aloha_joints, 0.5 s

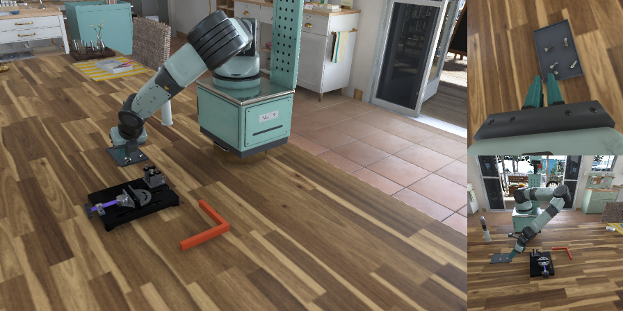R joints -51 77 -52 123 -110 -18 50, 372 -121 53, 3 -59 -81, -99 6 -9, 14. Camera 705 935 613, -51 -71 -47, -81 58 1
[-0.894, 1.339, -0.909, 2.152, -1.917, -0.320, 0.868, 0.15]

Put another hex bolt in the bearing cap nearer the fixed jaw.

[-1.156, 1.785, -1.076, 2.064, -2.214, -0.675, 1.394, 0.15]
